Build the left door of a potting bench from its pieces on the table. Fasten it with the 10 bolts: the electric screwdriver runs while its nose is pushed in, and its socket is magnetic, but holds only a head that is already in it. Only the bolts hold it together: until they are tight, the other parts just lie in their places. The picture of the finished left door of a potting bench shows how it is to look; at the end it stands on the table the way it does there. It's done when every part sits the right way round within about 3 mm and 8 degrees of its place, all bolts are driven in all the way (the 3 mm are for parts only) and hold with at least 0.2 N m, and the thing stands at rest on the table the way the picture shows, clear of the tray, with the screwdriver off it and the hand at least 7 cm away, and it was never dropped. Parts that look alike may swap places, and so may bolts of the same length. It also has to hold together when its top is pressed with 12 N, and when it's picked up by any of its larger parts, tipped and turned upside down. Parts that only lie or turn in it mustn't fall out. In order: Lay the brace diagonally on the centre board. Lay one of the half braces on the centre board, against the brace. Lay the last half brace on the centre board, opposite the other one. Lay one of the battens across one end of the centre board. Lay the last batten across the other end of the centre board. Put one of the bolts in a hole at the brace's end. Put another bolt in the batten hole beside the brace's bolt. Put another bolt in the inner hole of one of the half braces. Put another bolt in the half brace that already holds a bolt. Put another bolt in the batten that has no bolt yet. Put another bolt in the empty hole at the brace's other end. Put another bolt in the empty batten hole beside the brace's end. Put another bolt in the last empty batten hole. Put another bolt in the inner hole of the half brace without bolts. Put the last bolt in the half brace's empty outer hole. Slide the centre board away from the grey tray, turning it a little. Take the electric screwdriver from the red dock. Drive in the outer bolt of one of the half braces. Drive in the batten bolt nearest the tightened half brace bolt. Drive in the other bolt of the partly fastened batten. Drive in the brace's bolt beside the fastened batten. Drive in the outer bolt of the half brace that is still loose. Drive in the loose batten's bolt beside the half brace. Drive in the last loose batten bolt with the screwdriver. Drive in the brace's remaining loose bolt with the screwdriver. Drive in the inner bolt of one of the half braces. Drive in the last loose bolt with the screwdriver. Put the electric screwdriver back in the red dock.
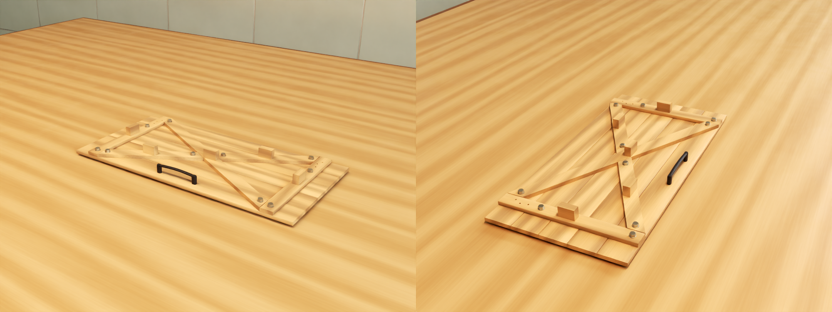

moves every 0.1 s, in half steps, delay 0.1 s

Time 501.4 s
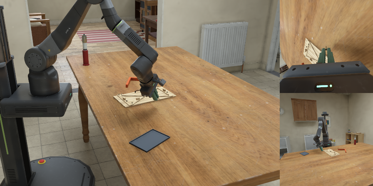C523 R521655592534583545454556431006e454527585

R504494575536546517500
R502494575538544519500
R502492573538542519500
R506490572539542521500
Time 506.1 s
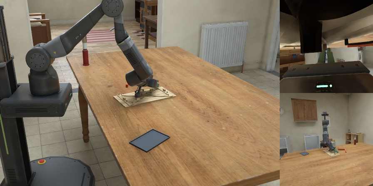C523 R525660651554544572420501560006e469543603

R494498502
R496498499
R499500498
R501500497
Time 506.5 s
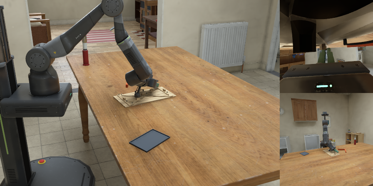C523 R524660652554544572420501560006e469543604

R502500499
R501498502
R498498505
hold
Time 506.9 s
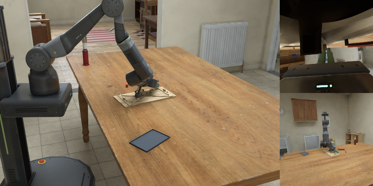C523 R525661652554544572420501560006e469543603

R497500499
hold
R499502498
hold
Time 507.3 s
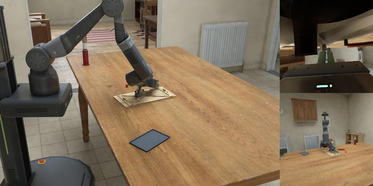C523 R525661652554544572420501560006e469543604

hold
hold
hold
hold
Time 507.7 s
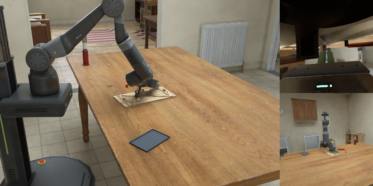C523 R525661652554544572420501560006e469544604

hold
R498500501499500498515
R498500501499500498504
hold
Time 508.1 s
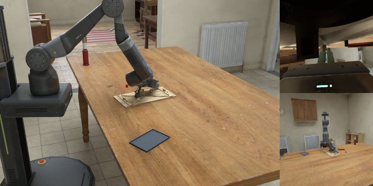C523 R525661652554544572420501560006e469544604

hold
hold
hold
hold
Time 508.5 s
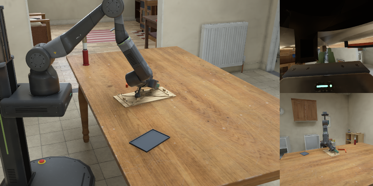C523 R525661652554544571420502560010e469544604

hold
R499498498
hold
hold
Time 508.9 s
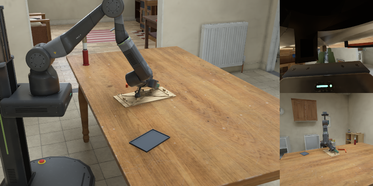C523 R525661652554544571420502560010e469544604

R498498501
hold
hold
hold
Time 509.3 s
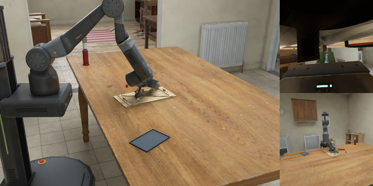C523 R525661652554544571420502560010e469544604

hold
hold
hold
hold
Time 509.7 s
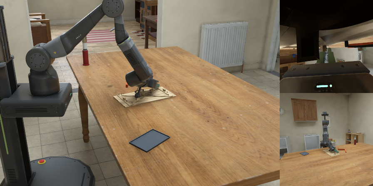C523 R525661652554544571420502560010e469544604

hold
hold
hold
hold
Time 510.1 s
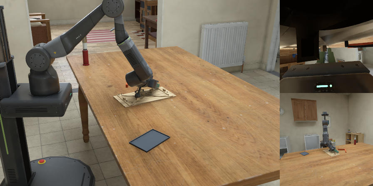C523 R525661652554544571420502560010e469544604

hold
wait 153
R498496501
R498492501
R498484501
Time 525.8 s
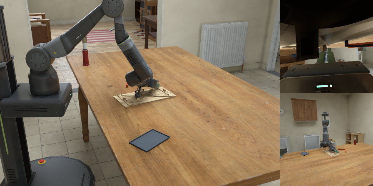C523 R525661652554544571420502560010e469544604

R500474500
R497464499497496499514
R495458498490492495500
R490464497480488490500
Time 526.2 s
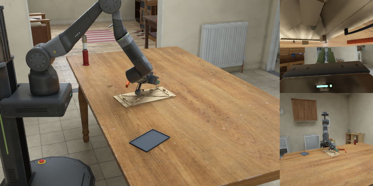C523 R525655652553545572419503558010e466539604

R487474494470482485500
R484484491462476481500
R482490489457472479500
R478496491454468478500
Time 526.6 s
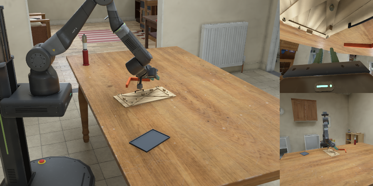C523 R522650650549555567413525542024e459531606

R478498491454466478500
R480498490457464479500
R482498489457462481500
R480498492458462483500
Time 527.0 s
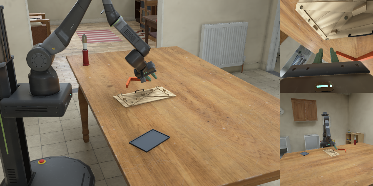C523 R518650648543569559413548507024e453525610

R480498492458460483500
R480498492459458484500
R480498490462456488500
R480496490463456489500
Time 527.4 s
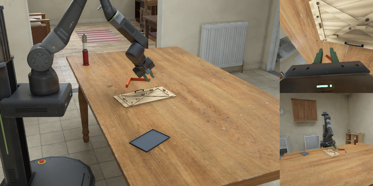C523 R514650646535580548424555465024e447521615

R480498490463454489500
R480498490465452491500
R480498490466452493500
R480496490466450495500
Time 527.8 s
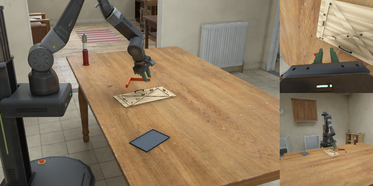C523 R510649644527589537447545429024e443519620

R479496488467450496500
R479496488470448500500
R479494488473448501500
R478494486473446501500
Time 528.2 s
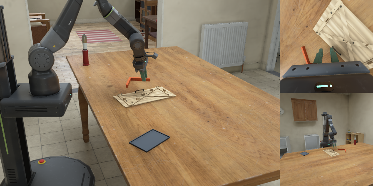C523 R506649642517596524480527406024e441518623

R478492484473446503500
R478494486477446506500
R479496488477446508500
R482502489480452509500
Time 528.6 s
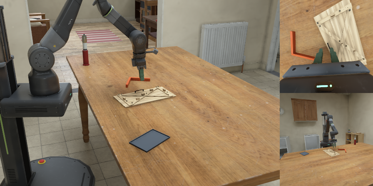C523 R502647639507599510520508402024e439517625

R483510493484460508500
R487522494489470506500
R492530494494484502500
R494530496498494501500
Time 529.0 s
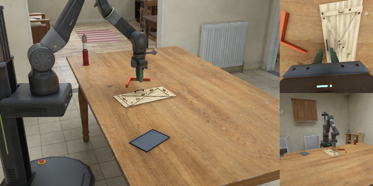C523 R499651637501600500545500411024e441520628

R495524498
R496514499
R497504499500500500500
hold
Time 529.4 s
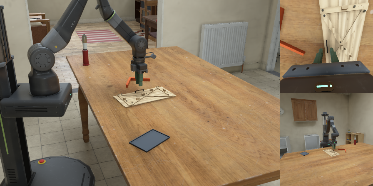C523 R499655637501600500546499411024e444522630

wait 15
R499504498
R501510497
R501518497498500501500
R499526498
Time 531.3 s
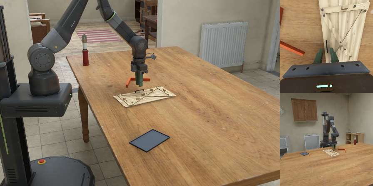C523 R499657637501600499546499411024e445523630

R499528498499498503500
R499526496
R499520496
R499514498
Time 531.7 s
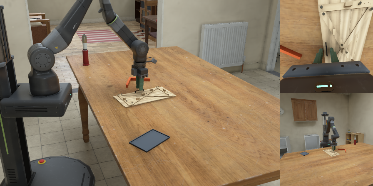C523 R499662637499600498547499412024e449527632

R499508498
hold
hold
R497498499500500500476
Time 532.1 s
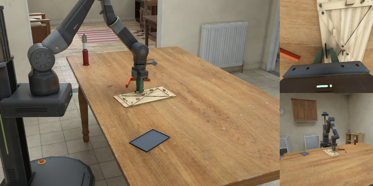C523 R500665636499600498547499412024e450528632

hold
hold
hold
hold
hold
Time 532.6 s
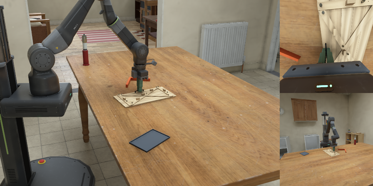C523 R499665636499600498547499412004e450528632

hold
hold
hold
hold
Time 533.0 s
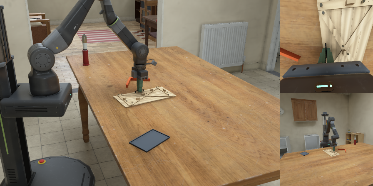C523 R499665636499600498547499412004e450528632

hold
hold
hold
hold
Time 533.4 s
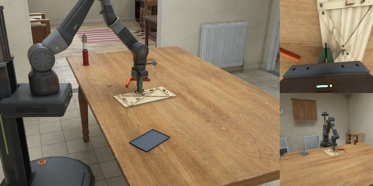C523 R499665636499600498547499412004e450528632

R503500503500502500500
R509500508
R523500518502506499500
R536498524502508499500
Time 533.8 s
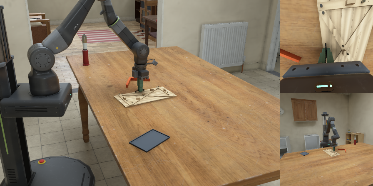C523 R501665638499600498546499411004e450529633

R543500534499512498500
R550502540499514498500
R552500546501514497500
R550500546501516497500
